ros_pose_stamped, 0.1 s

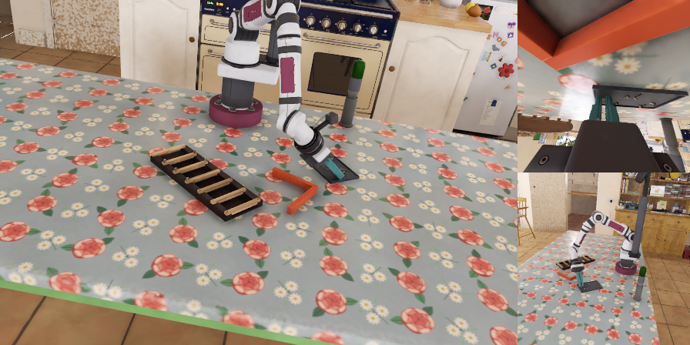R 283 328 17, -40 60 -70, -83 -56 1, 6. Camera 1395 191 644, -86 -6 -51, -13 98 12
pose: {position: {x: 0.2825, y: 0.3279, z: 0.0175}, orientation: {x: -0.812, y: 0.435, z: 0.346, w: 0.182}}
gripper: {position: 0.0062}

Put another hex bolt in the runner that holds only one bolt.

pose: {position: {x: 0.2825, y: 0.3279, z: 0.0235}, orientation: {x: -0.812, y: 0.435, z: 0.344, w: 0.181}}
gripper: {position: 0.0055}
